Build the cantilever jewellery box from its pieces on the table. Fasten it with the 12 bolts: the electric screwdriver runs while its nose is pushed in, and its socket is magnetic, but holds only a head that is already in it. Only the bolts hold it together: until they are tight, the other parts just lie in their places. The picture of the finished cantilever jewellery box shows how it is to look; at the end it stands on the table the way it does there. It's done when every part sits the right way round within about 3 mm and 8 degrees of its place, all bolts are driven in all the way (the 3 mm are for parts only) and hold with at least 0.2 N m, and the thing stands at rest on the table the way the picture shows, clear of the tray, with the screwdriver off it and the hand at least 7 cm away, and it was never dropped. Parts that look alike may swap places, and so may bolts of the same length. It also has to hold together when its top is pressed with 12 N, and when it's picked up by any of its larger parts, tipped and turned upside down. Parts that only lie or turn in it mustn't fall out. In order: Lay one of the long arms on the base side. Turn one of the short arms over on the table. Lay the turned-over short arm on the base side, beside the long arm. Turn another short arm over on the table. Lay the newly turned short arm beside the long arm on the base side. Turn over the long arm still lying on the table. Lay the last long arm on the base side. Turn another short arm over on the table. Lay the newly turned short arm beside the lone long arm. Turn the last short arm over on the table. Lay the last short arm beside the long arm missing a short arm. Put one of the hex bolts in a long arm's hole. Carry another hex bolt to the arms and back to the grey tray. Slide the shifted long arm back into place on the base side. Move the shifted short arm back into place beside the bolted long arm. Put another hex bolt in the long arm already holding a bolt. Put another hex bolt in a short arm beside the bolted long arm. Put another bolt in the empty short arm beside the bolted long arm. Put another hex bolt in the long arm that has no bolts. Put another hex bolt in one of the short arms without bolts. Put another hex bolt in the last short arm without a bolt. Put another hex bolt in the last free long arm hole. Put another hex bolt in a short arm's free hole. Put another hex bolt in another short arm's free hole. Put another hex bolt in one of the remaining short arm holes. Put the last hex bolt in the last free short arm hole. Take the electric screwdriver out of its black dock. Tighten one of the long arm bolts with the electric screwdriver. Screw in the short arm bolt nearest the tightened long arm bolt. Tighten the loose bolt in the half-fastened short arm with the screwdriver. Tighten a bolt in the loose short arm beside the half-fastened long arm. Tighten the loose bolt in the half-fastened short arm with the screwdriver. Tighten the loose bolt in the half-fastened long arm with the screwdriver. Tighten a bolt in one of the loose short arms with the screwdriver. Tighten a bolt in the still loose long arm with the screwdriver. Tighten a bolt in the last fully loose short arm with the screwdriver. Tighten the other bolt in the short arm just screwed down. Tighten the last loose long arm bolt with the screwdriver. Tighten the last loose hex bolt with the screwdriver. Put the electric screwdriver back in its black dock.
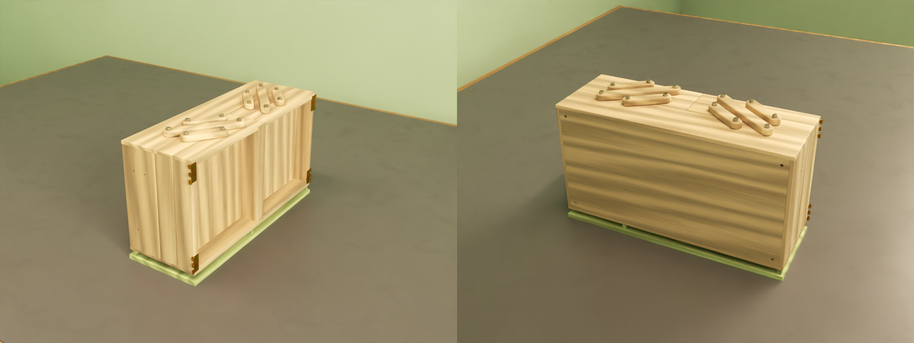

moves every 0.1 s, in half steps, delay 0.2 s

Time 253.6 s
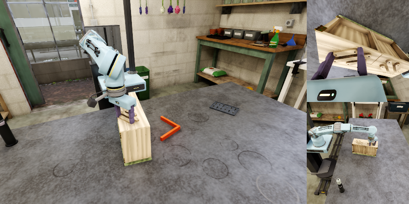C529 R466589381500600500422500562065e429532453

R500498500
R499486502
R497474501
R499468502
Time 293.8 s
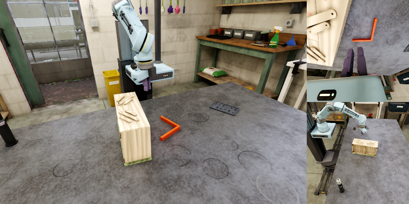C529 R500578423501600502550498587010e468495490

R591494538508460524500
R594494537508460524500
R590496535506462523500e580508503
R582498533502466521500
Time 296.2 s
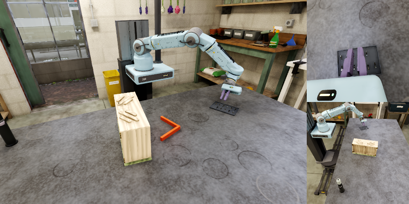C529 R602619461452559435419500559010e566542517

R509520500
R504514502
R500508500
hold
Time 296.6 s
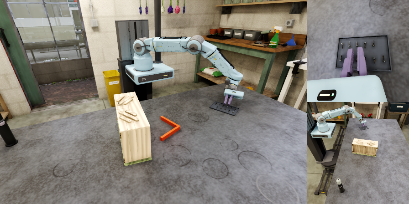C529 R607625462456555429415500553010e568548520

hold
hold
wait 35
R495506493500502500500
R491512482500506500500
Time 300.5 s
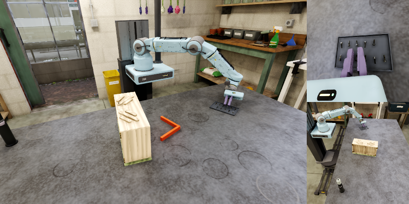C529 R607626462456556429415500553010e568549520

R487516478500508500500
R488514480
R489512486
R495506493
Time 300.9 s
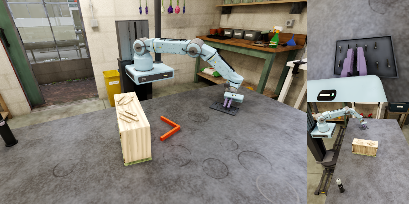C529 R605629458453556431417500556010e567553518

R499504497
R500504500
hold
R500502500
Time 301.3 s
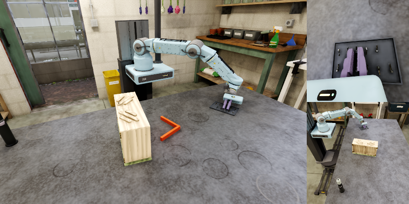C529 R604630457453555431417500556010e567554517

R500502500500500500495
R500502500500500500495
hold
hold
hold
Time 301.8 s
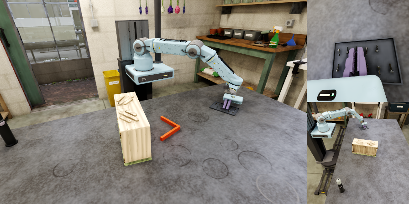C529 R604630457453555431417500556006e567554517

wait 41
R498490499
R494472499503502499500e490468488
R473450495506504496500
R451440491511506492500
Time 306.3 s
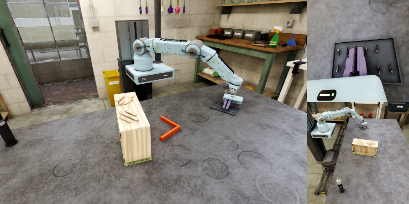C529 R604627457453556432418500557006e566551516

R438432486514508489500
R434426484515508488500
R431428485515510488500e424404459
R429428486517510489500
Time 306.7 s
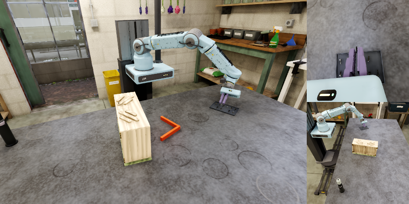C529 R593615454454564438420500560006e556529508

R427432485518510487500
R426432487516510486500
R421438487516510486500
R420440486516510486500
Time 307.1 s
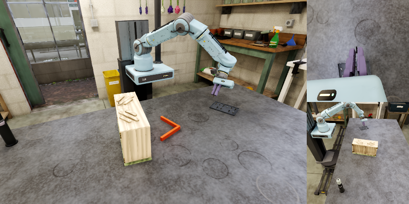C529 R576598451457576451425500566006e538510501

R414440483517512484500e399438482
R415446481518512482500
R413452478518512482500
R412460479518510482500
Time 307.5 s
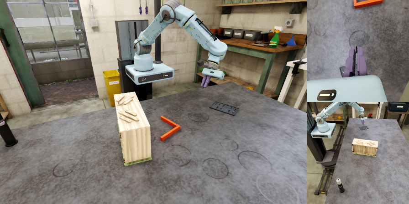C529 R560587448463585463429500571006e517496498

R413470480516510481500
R419480483516512481500
R428490483515510483500
R434498484513508484500e427498489
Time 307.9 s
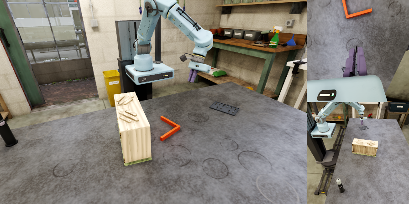C529 R541579444473593476435500576006e497488497

R425500484513510484500
R410502483515512480500
R403502479516512477500
R404504478516512477500
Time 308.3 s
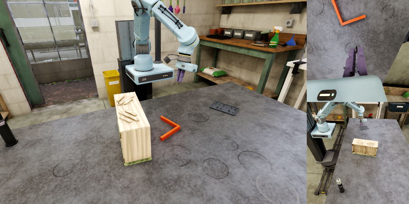C529 R525578440483598488441500581006e480488496

R400506476515512476500
R402506477515512476500e403528497
R403504479515514476500
R404506478515514474500
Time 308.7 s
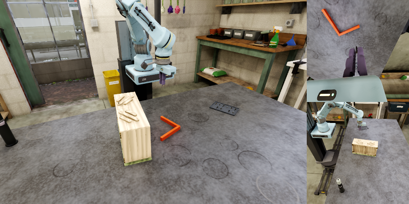C529 R501579435503600501449500586006e460492495

R406506477514512473500
R403506475511512474500
R414504479509510478500
R426504482509510482500
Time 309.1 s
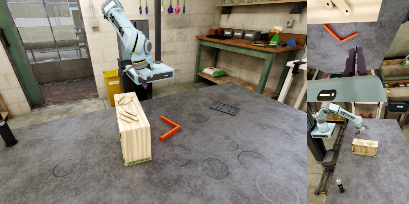C529 R483580430520598509457500590006e442500495

R448510487506508488500
R469518491505504491500
R487518495
R496514498
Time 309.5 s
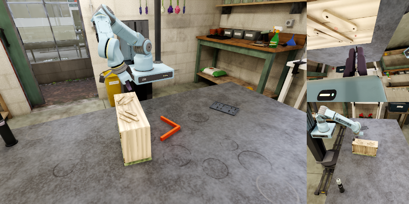C529 R468582427533593513463500593006e434507495

R500506500
hold
hold
hold
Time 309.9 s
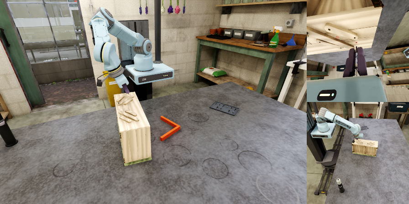C529 R468584426534593513463500593006e433509494

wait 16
R496500498
R489502499
R485504499
R488502501
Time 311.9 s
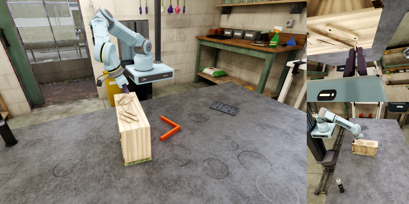C529 R467584426534593513463500593006e433509494

hold
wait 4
R500502500
R500504500
R498504499e493508501
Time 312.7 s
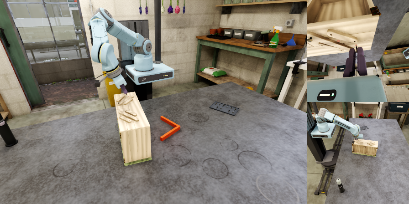C529 R466584426534593513463500593006e432509495

hold
R500502500
hold
R500502500
